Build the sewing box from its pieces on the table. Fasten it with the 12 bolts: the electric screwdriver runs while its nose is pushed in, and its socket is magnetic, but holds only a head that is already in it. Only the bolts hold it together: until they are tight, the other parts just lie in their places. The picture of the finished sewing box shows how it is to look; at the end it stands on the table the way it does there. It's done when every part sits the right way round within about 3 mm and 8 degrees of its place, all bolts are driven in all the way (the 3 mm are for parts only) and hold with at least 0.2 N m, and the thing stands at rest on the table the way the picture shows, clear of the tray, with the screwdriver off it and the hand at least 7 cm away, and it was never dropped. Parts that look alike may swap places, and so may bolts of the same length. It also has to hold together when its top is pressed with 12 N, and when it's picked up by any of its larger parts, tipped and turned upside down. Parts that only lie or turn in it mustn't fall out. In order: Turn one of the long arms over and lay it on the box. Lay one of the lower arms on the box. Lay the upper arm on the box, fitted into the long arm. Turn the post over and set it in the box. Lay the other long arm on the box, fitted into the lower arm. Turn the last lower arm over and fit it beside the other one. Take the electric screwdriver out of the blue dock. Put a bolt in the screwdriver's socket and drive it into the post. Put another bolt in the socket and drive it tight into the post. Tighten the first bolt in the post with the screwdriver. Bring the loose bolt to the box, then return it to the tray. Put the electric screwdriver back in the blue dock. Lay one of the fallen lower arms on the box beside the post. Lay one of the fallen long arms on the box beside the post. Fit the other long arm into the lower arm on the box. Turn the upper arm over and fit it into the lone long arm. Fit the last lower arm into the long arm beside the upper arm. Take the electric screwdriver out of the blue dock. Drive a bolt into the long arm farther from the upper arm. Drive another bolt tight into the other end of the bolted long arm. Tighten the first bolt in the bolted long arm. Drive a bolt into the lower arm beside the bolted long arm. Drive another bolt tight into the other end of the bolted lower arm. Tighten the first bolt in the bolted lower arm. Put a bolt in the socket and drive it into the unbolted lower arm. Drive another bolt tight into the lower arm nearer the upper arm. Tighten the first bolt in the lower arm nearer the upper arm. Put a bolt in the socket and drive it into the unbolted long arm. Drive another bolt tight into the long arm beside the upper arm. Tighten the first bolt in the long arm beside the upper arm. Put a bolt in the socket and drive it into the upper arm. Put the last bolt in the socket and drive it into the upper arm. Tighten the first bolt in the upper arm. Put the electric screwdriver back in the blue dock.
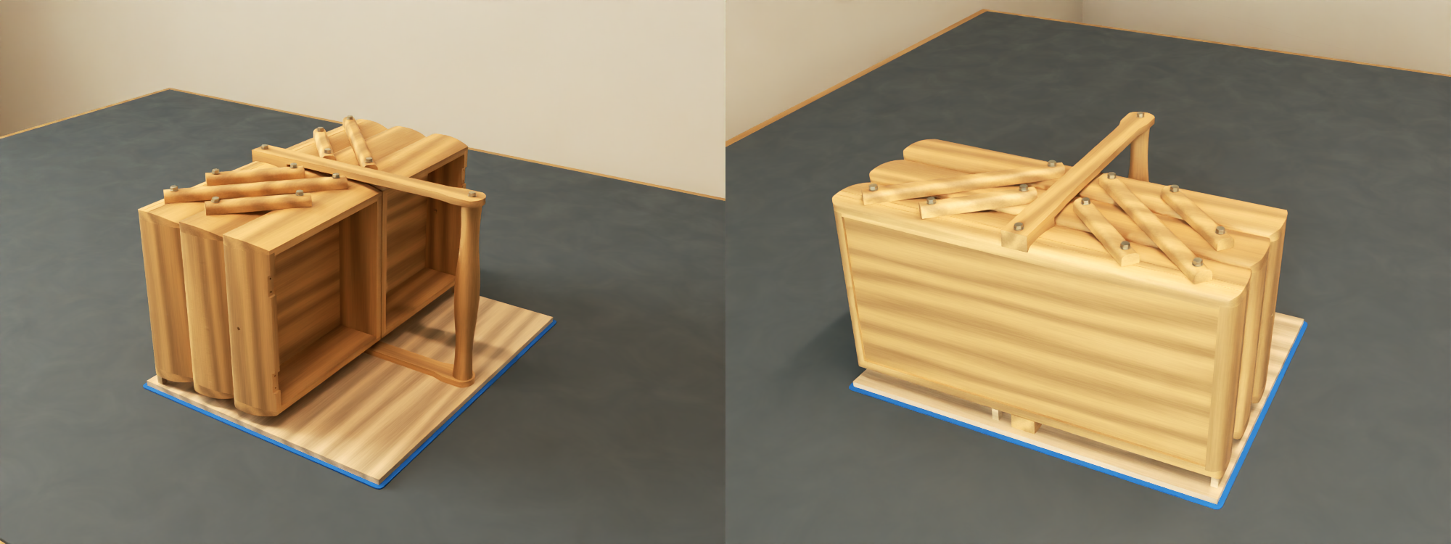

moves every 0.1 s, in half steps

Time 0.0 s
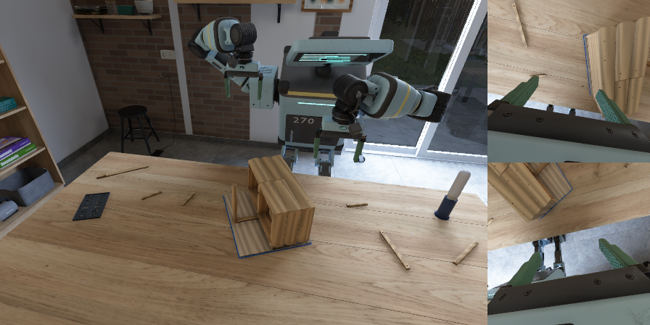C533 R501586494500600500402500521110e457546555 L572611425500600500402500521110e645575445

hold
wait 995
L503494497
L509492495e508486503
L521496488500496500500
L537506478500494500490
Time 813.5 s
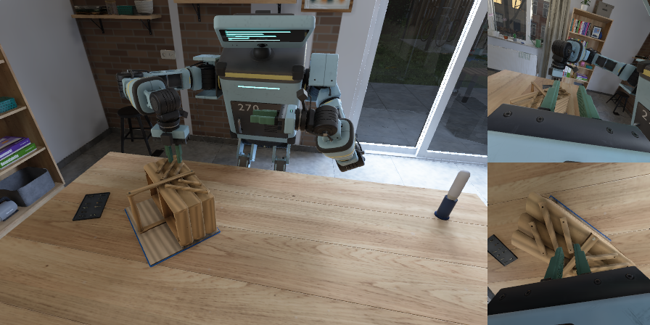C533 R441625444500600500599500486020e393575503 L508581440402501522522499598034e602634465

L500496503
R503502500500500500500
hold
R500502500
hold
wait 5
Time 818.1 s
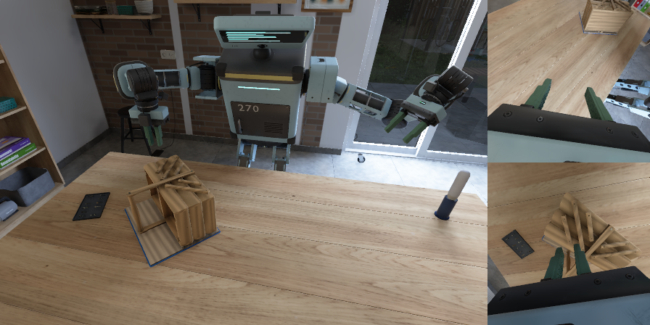C533 R425611449500600500599500486020e387574513 L623597435435573478468499595065e661606506

R477488505 L605532494507486479500e516470526
R479492507 L605534494507486479500e512472521
R481490507 L606534492507484479500
R483492505 L606536492509484480500
R484498504 L605540494510484479500
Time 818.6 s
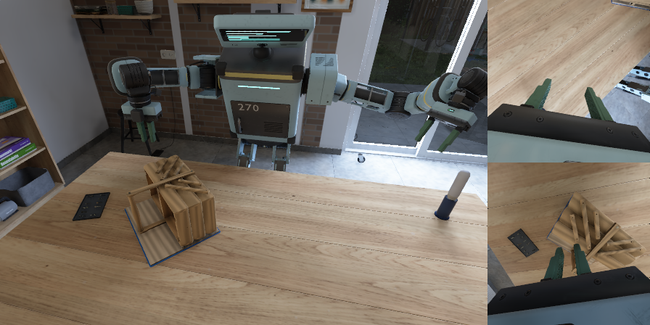C533 R419608450500600500599500486020e386573516 L651606434453585477455499589065e663600510

R486494503 L603538495510486479500
R487494504 L605540496510486479500
R489494503 L605542496512484480500
R491494503 L599546496512484480500
R491496503 L586546495510486482500
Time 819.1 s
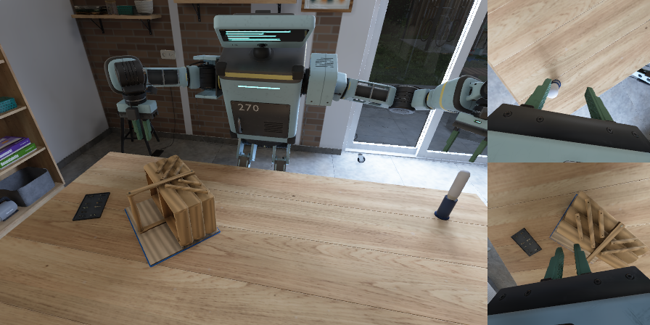C533 R416606451500600500599500486020e385573518 L679616434471594482444499583065e664593508

R493498501 L569542494509490486500
R494498500 L550534497506492492500
R496498501 L528526498503496494500
L513516499501498496500
hold
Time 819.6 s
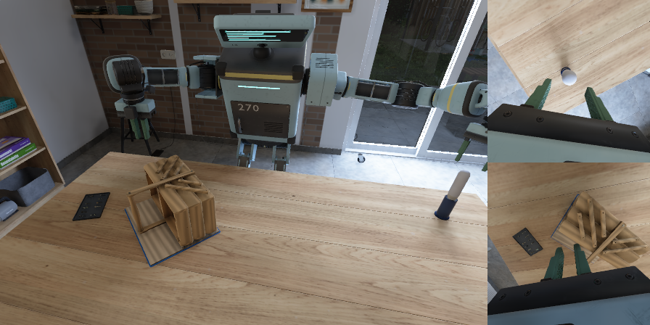C533 R415606451500600500599500486020e385573519 L690623433479597485439499579065e664588506

hold
hold
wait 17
L500502500
L499510499
L496518499500500500496
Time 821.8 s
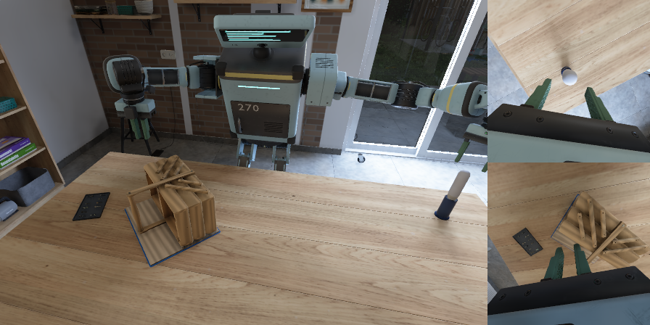C533 R415606451500600500599500486020e385573519 L690624433480597485439499579065e664589506

L493532496
L490544493500500500493
L486552491e501508507
L486554491500500500489
L489548491
